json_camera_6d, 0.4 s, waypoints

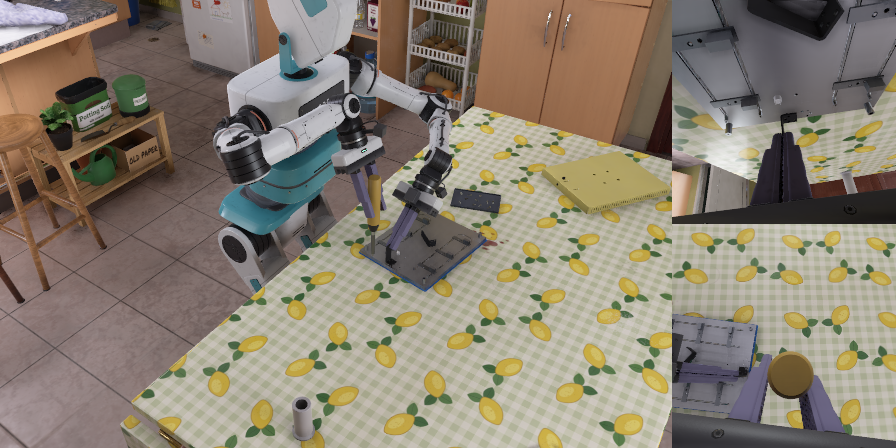R 95 -36 1527, 30 90 33, -70 44 -56, 31. L 155 56 1715, -48 88 2, 72 41 -56, 1. Base. Camera 1153, -2 -79 -61
{"right": {"position": [0.095, -0.036, 1.527], "rotation": [0.644, 0.063, -0.763, -0.704, 0.440, -0.558], "gripper": 0.031}, "left": {"position": [0.155, 0.056, 1.715], "rotation": [0.499, 0.253, 0.829, 0.723, 0.406, -0.559], "gripper": 0.001}, "base": [0.000, 0.000, 0.000]}

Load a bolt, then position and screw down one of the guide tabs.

{"right": {"position": [0.095, -0.037, 1.526], "rotation": [0.643, 0.062, -0.763, -0.704, 0.441, -0.558], "gripper": 0.000}, "left": {"position": [0.153, 0.058, 1.717], "rotation": [0.500, 0.253, 0.828, 0.721, 0.408, -0.560], "gripper": 0.000}, "base": [0.000, 0.000, 0.000]}
